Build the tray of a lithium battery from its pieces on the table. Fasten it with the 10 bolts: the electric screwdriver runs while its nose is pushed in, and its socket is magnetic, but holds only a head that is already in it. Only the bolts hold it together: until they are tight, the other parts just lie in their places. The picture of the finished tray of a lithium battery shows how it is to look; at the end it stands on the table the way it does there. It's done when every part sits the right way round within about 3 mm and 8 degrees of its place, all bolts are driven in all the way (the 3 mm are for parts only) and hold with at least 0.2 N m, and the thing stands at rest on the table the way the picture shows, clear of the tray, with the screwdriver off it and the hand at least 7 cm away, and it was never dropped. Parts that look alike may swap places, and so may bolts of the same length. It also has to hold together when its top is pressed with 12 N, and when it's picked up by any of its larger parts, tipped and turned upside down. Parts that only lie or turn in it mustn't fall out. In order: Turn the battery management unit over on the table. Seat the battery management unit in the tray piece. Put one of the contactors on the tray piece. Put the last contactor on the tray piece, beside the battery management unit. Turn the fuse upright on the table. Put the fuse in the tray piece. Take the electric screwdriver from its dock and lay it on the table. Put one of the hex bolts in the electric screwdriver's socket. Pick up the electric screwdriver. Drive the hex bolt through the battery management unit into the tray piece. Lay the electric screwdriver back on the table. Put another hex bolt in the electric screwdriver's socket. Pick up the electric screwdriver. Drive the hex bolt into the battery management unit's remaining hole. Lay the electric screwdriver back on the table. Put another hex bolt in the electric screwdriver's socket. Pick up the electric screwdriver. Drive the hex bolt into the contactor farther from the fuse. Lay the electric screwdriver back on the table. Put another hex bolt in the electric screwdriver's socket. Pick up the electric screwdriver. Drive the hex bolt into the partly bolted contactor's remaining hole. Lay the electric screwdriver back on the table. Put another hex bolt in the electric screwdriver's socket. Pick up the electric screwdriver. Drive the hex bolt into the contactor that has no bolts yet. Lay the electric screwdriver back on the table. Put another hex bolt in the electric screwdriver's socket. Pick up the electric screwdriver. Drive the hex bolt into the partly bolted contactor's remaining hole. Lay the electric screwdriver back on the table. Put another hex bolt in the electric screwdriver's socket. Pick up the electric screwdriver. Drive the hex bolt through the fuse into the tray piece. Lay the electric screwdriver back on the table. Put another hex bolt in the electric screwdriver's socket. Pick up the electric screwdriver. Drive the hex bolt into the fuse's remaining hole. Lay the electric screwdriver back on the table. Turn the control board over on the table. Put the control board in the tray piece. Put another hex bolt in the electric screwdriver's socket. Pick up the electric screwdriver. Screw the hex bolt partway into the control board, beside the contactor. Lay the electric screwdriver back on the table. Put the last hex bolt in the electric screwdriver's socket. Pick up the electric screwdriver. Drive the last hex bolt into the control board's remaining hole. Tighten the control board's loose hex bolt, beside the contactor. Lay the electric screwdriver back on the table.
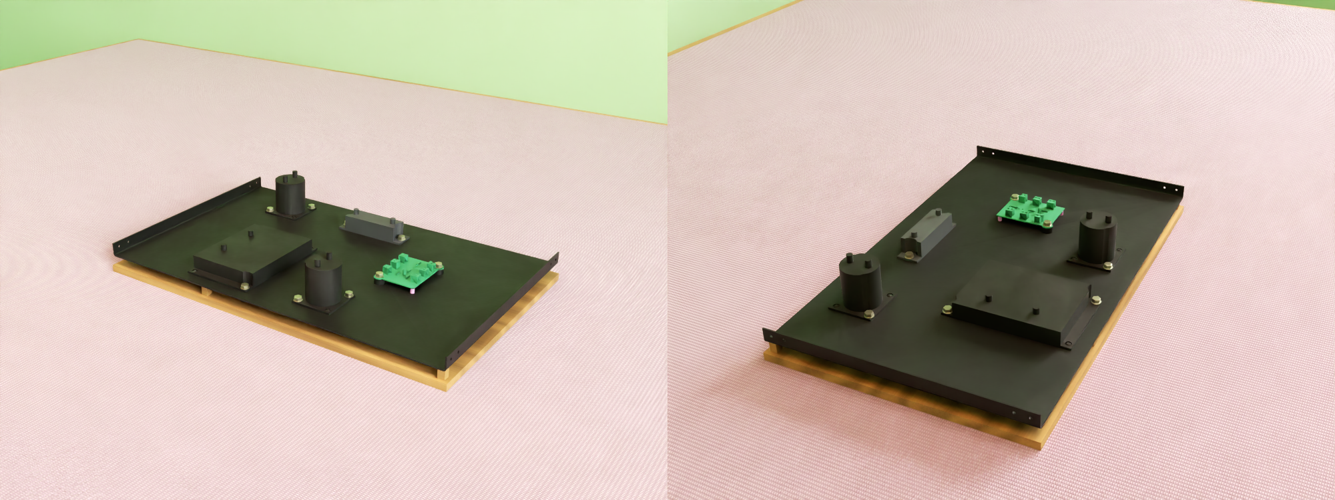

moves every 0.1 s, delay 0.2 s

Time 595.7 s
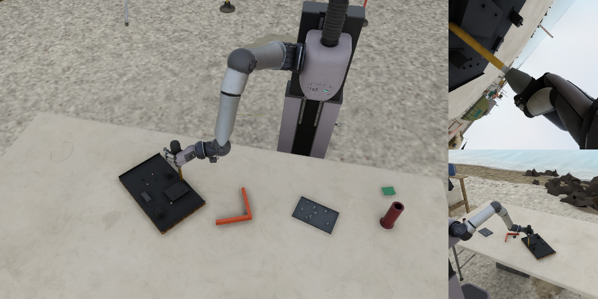C549 R448740452418521553445498416000t512534601i517538604m504533602r489539602e513665481

hold
hold
R501503501
hold
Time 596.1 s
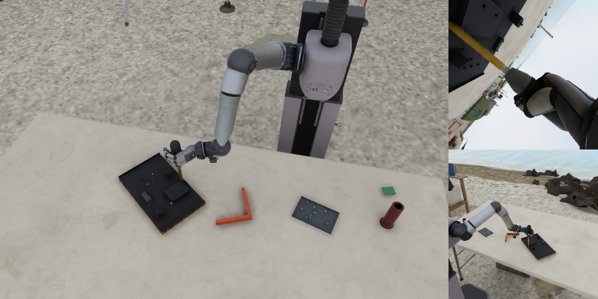C549 R448740452418521553445498416000t512534601i517538604m504533602r489539602e513665481

hold
R501503500
hold
hold
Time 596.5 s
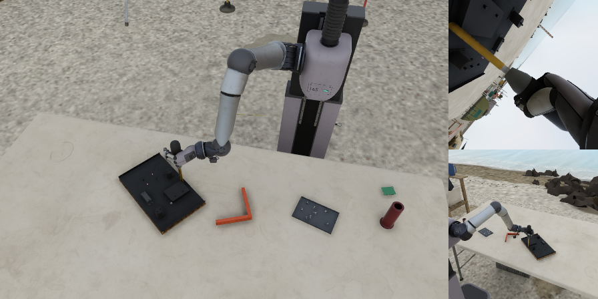C549 R448740452418521553445498416000t512534601i517538604m504533602r489539602e513666481

hold
R501503501
hold
hold
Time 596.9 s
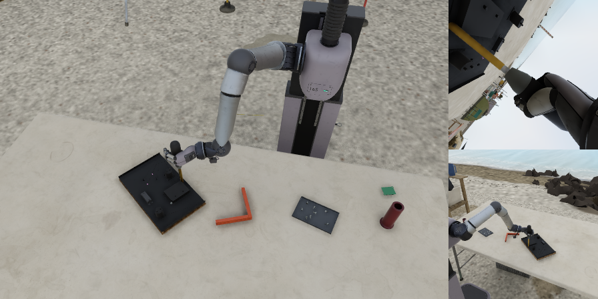C549 R448740452418521553445498416000t512534601i517538604m504533602r489539602e513666481

hold
R501503501
hold
hold
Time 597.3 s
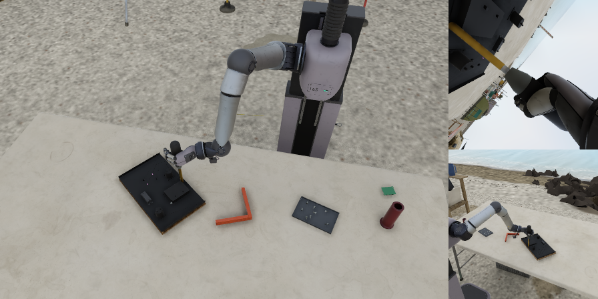C549 R448740452418521553445498416000t512534601i517538604m504533602r489539602e513666481

R501503500
hold
hold
R501503501
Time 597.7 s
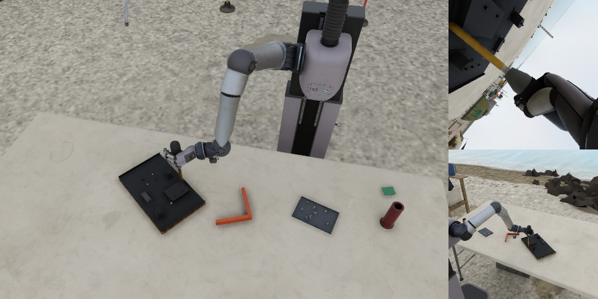C549 R448740452418521553445498416000t512534601i517538604m504533602r489539602e513666481

R501504501
hold
R501503501
hold
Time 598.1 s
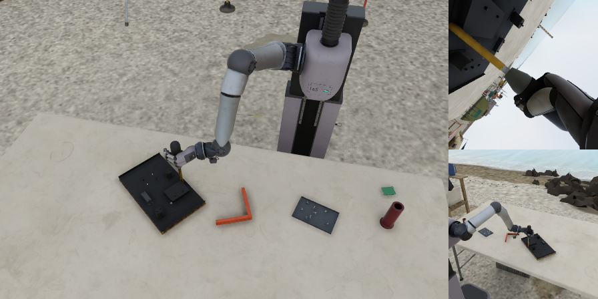C549 R448741452418521553445497416000t512534601i517538604m504533602r489539602e513666481

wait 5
Re543505468
hold
hold
R502501499
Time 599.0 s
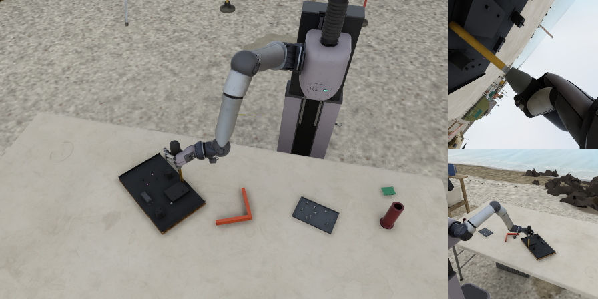C549 R447741452418521553446498416000t512534601i517538604m504533602r489539602e522666475

R500499501
R500495502
R501493501
R501490501
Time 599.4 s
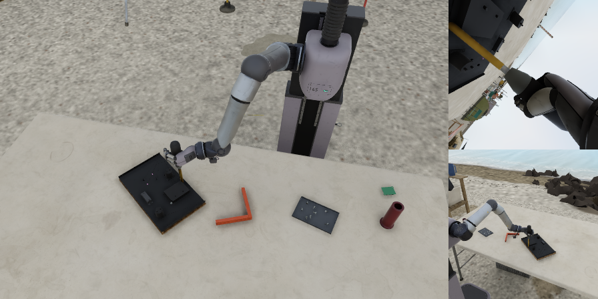C549 R448740452418521553445498416000t512534601i517538604m504533601r489539602e524666474

R501485500
R502477500
R503473500
R502469499
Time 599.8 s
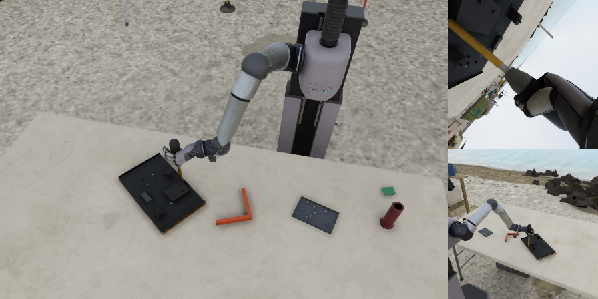C549 R447736452418520553445498416000t513534601i517538604m504533601r489539602e525663475

R501466499
R501467500
R501477501
R502488501
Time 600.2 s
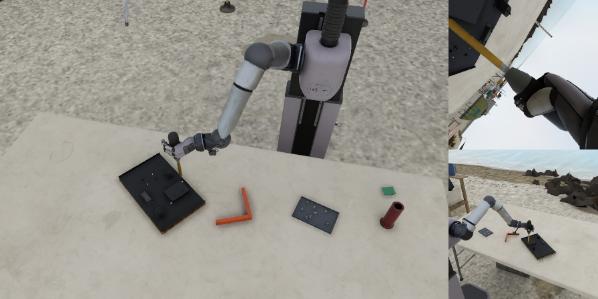C549 R447725451418520553445498416000t513534601i517538604m504533601r489539602e528655478

hold
hold
hold
hold
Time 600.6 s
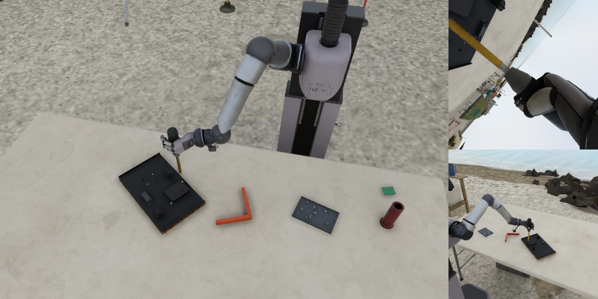C549 R448723451418520553445498416000t513534601i517538604m504533601r489539602e528654479

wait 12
R502492501
R502482501
R502479501
R502484501
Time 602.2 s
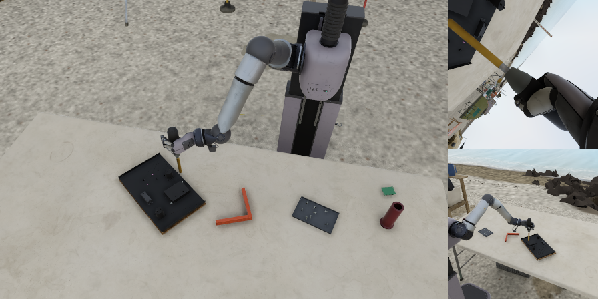C549 R448722451418520553445498416000t513534601i517538604m504533601r489539602e528653479

hold
hold
hold
hold
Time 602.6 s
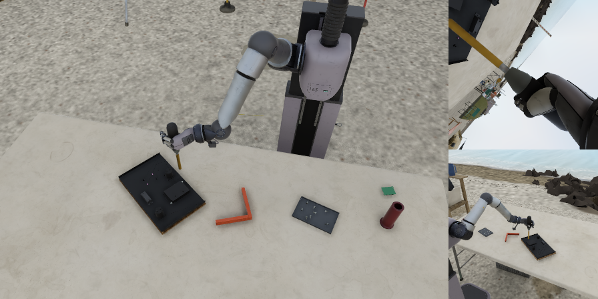C549 R448718451418520553445498416000t513534601i517538604m504533601r489539602e530650481

hold
R502498501 B498500500
B489498501
B474495502
B460492503
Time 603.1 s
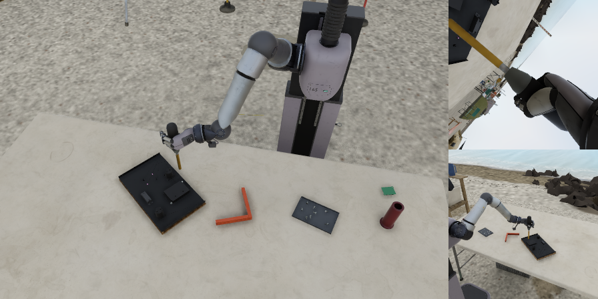C549 R448718451418520553445498416000t513534601i517538604m504533601r489539602e530650483

B451491504
B448490505
B451491504
B460492503
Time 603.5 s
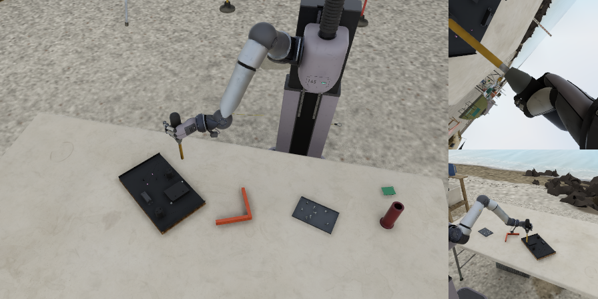C549 R450717469417520552446498416000t513534601i517538604m504533601r489539602e532650503

B473495502
B489498501
hold
hold
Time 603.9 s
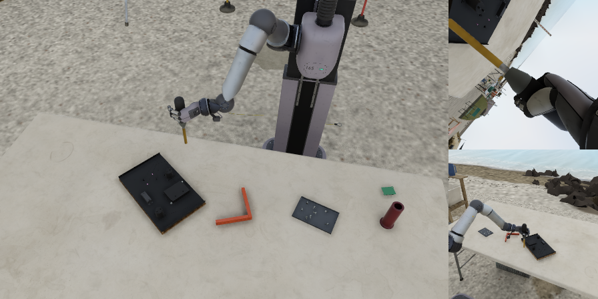C549 R451717484417520551447497415000t513534601i517538604m504533601r489539602e533650515

hold
hold
hold
hold
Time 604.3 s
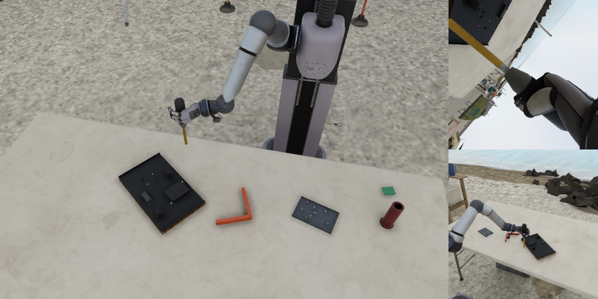C549 R451718482417520552447498415000t513534601i517538604m504533601r489539602e533650514

hold
hold
hold
hold
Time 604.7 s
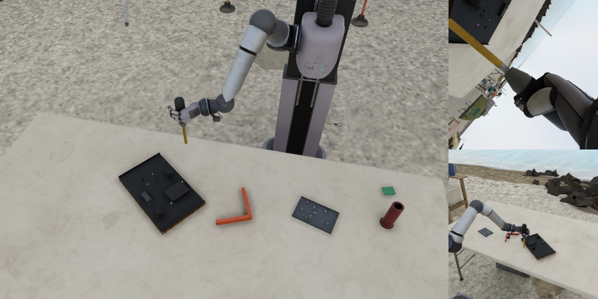C549 R451718483417520552447498415000t513534601i517538604m504533601r489539602e533650514

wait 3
R508498499498500497500
R526498494494501491500
R544498488490503484500
R556497485487503480500
R558496485486504478500
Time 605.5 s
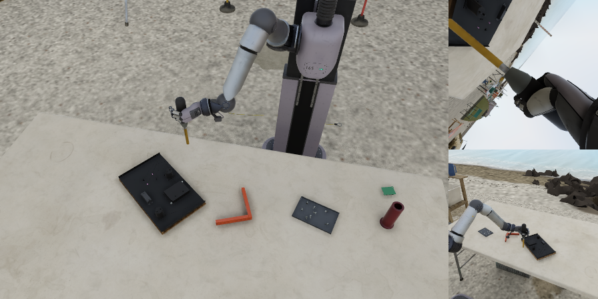C549 R454718482418524551447498415000t513534601i517538604m504533601r489539602e534649515

R558495485485504478500
R557496485485504477500
R557498484484504477500
R556502484484504477500
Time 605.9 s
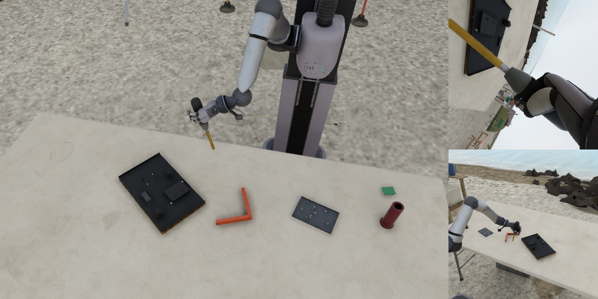C549 R475718476431554548442498418000t513534601i517538604m504533601r489539602e538640523

R553509484483504477500
R548517485483504477500
R542528487482504476500
R536536489481504475500
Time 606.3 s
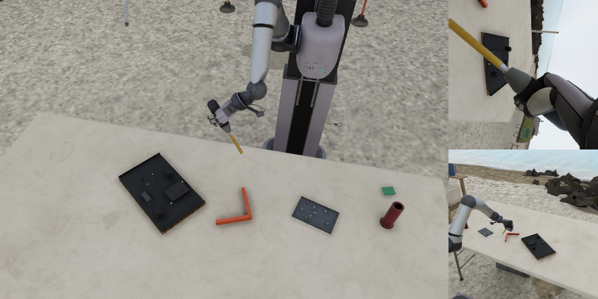C549 R494721470450578538438499421000t513534601i517538604m504533601r489539602e536637528

R531544492480504475500
R529548493479504475500
R528550493479504476500
R528550493481504477500
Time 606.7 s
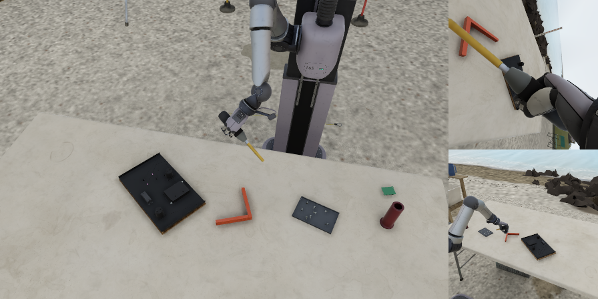C549 R506736466476595520434499425000t513534601i517538604m504533601r489539602e531640526

R524548495483504480500
R518546497486503484500
R511545499490502490500
R507544501494501494500
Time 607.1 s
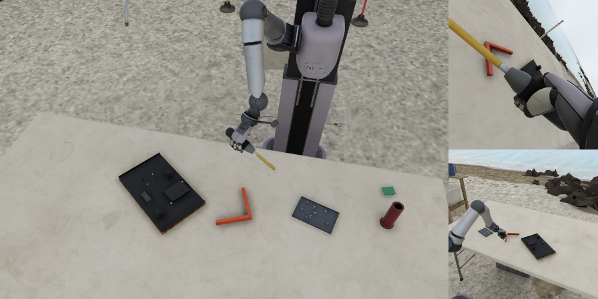C549 R515754463501600499430500428000t512534601i517538604m504533601r489539602e519651523

R504542501
R503536501
R502523501
Rt504519493
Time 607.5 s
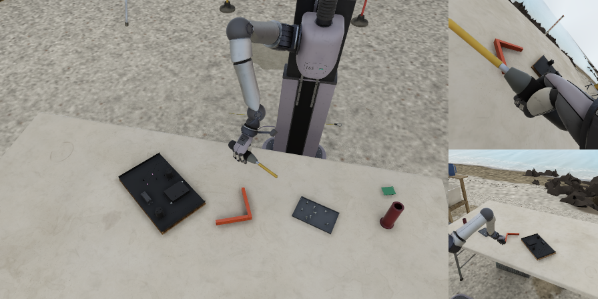C549 R518769462508599492430500429000t512534601i517538604m504533601r489539602e512665518

hold
hold
R501498501
hold
